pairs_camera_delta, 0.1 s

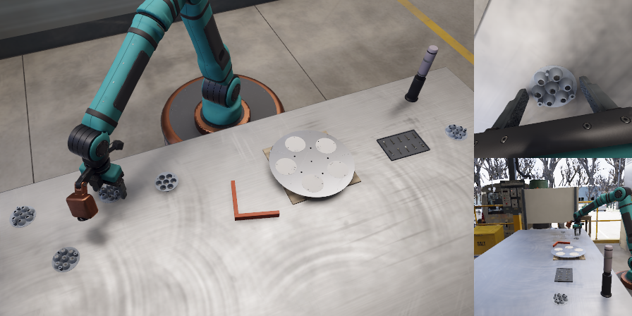R -390 100 1246, 0 63 78, 95 23 -19, 83. Base. Camera 1046, 0 -63 -78

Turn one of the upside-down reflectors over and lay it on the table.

position x=+0 y=+5 z=+5 rotation rx=-0.1 ry=+0.1 rz=-0.1 grip=+1 | base forward=+0 left=+0 turn_left=+0.0
